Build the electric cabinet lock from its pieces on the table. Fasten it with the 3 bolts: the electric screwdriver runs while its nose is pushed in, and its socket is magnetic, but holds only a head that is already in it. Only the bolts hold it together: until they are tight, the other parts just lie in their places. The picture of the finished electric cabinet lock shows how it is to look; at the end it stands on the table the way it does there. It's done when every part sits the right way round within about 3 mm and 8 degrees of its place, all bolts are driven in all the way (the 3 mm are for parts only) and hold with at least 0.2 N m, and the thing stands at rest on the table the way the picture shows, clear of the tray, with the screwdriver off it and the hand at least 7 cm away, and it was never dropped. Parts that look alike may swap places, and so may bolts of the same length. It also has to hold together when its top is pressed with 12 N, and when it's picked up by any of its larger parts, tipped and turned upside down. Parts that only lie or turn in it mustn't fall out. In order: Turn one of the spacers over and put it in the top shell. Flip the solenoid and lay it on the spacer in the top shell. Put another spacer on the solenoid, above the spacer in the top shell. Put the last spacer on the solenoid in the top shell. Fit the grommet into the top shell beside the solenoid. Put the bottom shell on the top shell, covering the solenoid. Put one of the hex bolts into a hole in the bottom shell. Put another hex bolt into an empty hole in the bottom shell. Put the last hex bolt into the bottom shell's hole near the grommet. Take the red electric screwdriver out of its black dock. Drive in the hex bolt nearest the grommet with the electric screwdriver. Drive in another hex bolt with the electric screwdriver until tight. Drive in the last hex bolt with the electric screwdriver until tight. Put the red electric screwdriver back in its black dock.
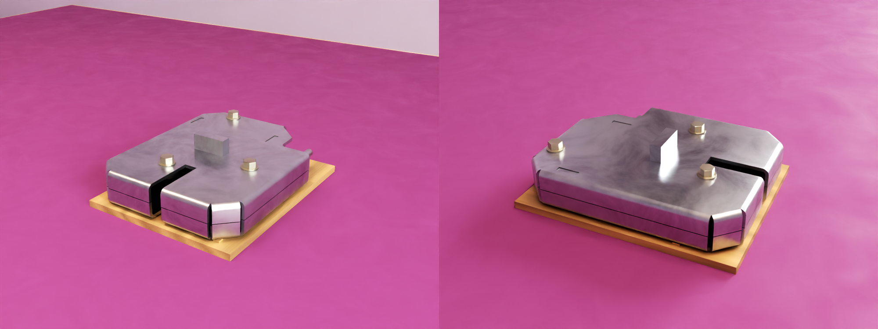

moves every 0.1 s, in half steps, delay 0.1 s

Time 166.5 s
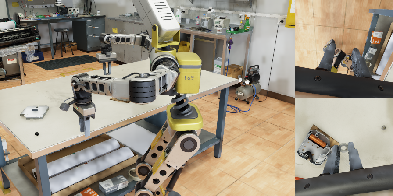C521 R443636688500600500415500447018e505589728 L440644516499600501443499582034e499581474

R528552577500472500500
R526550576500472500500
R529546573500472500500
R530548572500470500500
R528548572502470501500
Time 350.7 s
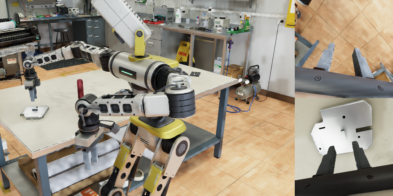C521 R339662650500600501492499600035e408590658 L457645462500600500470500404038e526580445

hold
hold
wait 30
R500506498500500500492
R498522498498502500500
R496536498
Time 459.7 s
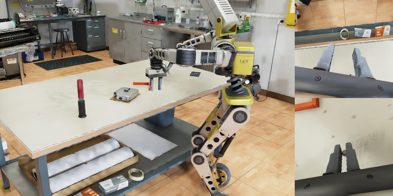C521 R540664806455588482485512598011e632591814 L515645650499600500408499461038e547580586

R428494430497488516500e445508502
R425494430496488517500 Le500500500
R425498430496488517500e434508496
R427500428497488516500 Le500506500
R425494430498488519500e429504489
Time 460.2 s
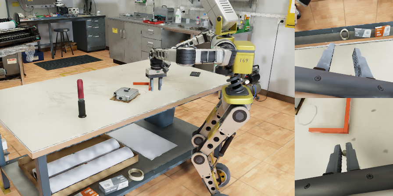C521 R517663785444578473470511595011e612595814 L515645650499600500408499461038e547579586

R427496428496488517500
R425488430496488517500
R430496431497486516500
R428496433499488517500
R431496429497488516500
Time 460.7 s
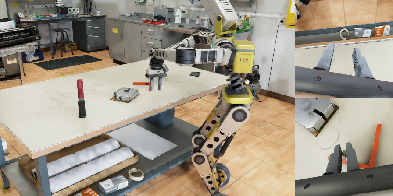C521 R497661765436568463457508590011e593598808 L515645650499600500408499461038e547580586

R435496425496488517500e437518467
R433494426496488517500
R428492430497488516500
R427492428497488516500
R431496427496488517500
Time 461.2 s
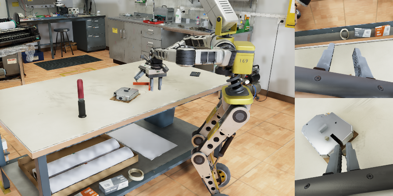C521 R480660747432557455447504584011e579604799 L515645650499600500408499461038e547580586

R450506444497492513500
R474518474499496507500
R489516494
R498510499
hold
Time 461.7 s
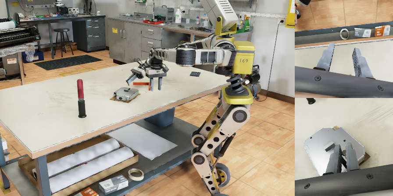C521 R469662735430550449441500581011e571614789 L515645650499600500408499461038e547580586

hold
hold
hold
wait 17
R497498498
R486498492
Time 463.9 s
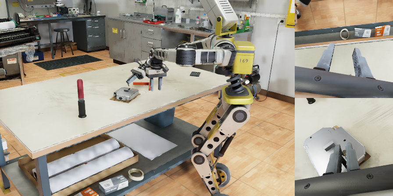C521 R469662735430550449441500581011e571614789 L515645650499600500408499461038e547580586

R471500482
R458504469
R451506466502500501500
R458512472
R471516482
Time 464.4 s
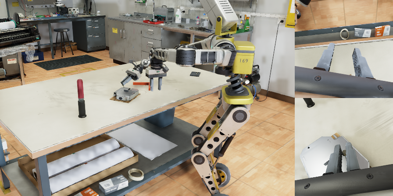C521 R459663729430550449440499580011e565616779 L515645650499600500408499461038e547580586

R485516490
R494514495
R498510499
R501508498
R500506500
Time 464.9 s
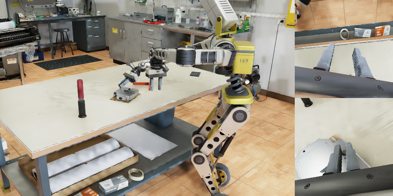C521 R456667727430550449441499581011e562620772 L515645650499600500408499461038e547580586

R498508499
R500510497499500502500
R500510497496500505500
R503508500490500512500
R502508504485500519500
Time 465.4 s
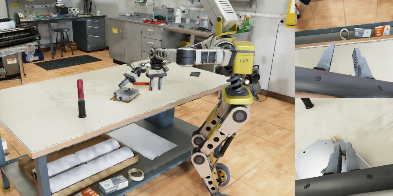C521 R456667726428546448441499581011e563621771 L516645650499600500408499461038e547580586

R502506507489500514500
R501502506495500509500
R502502504
hold
R500502503
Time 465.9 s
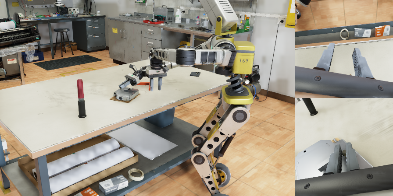C521 R457668727425536444440499580011e567630769 L515645650499600500408499461038e547580586

hold
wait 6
R500502503
R502506504
hold
R502506504
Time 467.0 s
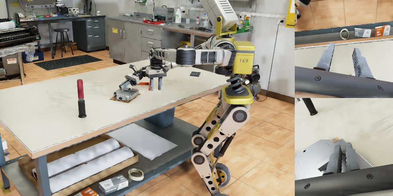C521 R457668727425536444440499580011e567630769 L515645650499600500408499461038e547580586

R500504503501500498515
R500502503501500498514
R500498500500500500500
hold
R503496500
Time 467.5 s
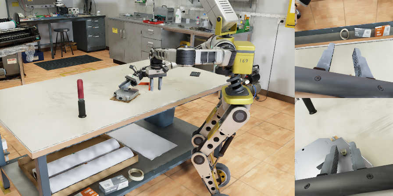C521 R457669727425536445441499580025e567630769 L515645650499600500408499461038e547580586

R506484502
R507468508
R508454519
R510448526
R507450523
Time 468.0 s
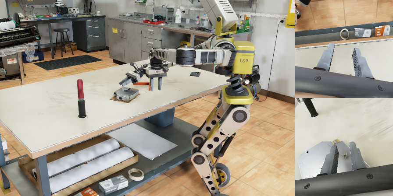C521 R459661730425536445441499581025e569625778 L515645650499600500408499461038e547580586

R502464517
R501484508
R500496503
hold
hold
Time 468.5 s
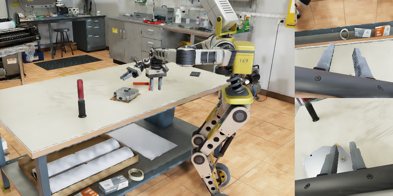C521 R460655733425536445441499580025e569622781 L515645650499600500408499461038e547580586

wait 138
R502500501500502500500
R516500515495508496500
R532502531493516492500
R537504537492518491500
R533504532491516492500
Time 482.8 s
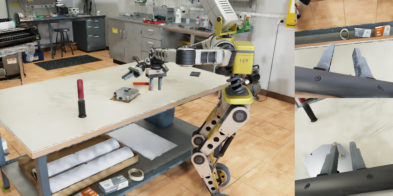C521 R464655738422537450447504585025e574617790 L515645650499600500408499461038e547580586

R532504528492514491500
R532504523492514491500
R538502533489518491500e497406523
R546504545489522488500e505414522
R553504555488526486500
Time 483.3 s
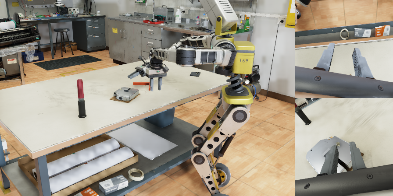C521 R474656746418539459462516591025e575596797 L515645650499600500408499461038e547580586

R561508562488530483500
R567504567485532483500e545460533
R572506567484534482500e563482540
R574508567484534482500e571494539 Le500502500
R572510563484532482500e574500536
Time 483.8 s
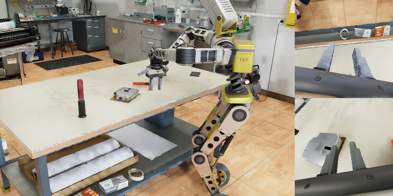C521 R491656764415547478494532594025e589587807 L515645650499600500408499461038e546579586

R572512560484532482500e577506531
R574506564484532485500e583508528
R580510569484534482500e594514524
R577506567484534482500e596516518
R574504564484532485500
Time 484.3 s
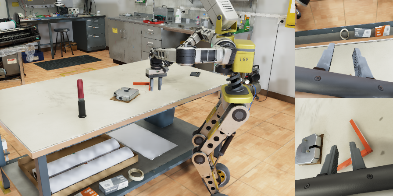C521 R510659780419558495526544586025e608589813 L515645650499600500408500461038e547579586

R574506564484532485500e586512505
R574506564484534482500
R578506565484534482500
R577502567483534483500
R579504568483534483500
